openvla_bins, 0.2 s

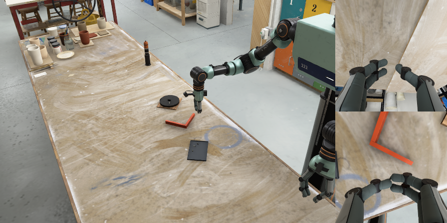R 176 -2 1802, 6 82 57, -6 -56 82, 0, tips 0 -7 129, 12 8 130, -12 5 130. L 493 287 1087, -21 92 33, 61 39 -69, 17, tips 0 18 146, 12 -16 146, -12 -16 146. Base. Camera 1108, -6 -82 -57

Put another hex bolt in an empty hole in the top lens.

129 128 126 128 128 128 0 128 128 128 128 128 128 128 128 128 129 129 127 128 128 128 35 128 128 128 128 128 128 128 128 128 129 119 128
